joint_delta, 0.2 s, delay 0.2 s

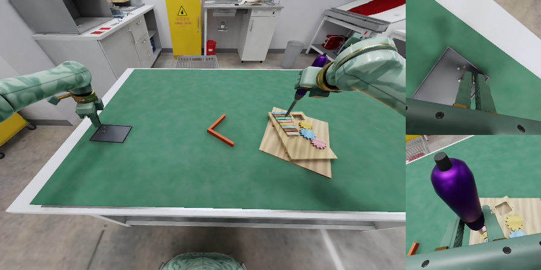R joints 87 61 -60 115 73 -99 -88, 637 -346 211, 75 -19 -63, -25 -97 0, 31. L joints 106 43 -106 53 120 -102 153, 633 459 41, -7 20 -98, 94 35 0, 8. Torso joints 188. Base. Head 0 50. Camera 214 -1 456, 65 0 -76, 0 -100 0

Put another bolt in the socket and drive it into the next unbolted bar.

R481506495505473523500470 L500501500502499501500501 B500500500
